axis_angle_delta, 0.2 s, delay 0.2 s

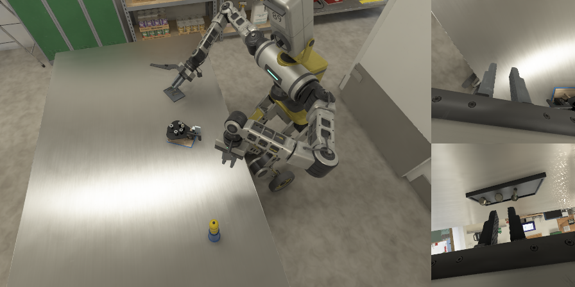R 438 -400 805, 81 10 -58, -12 99 0, 18. L 462 231 933, 15 10 -98, 56 -83 0, 23. Base. Camera 715 603 1743, -26 -49 -83, -88 48 0

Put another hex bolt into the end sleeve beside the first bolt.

right position: 0.0 -0.1 -0.3; rotation: -0.39 0.41 -0.82 0.1
left position: 0.0 0.0 0.0
base: 0.0 0.0 0.0
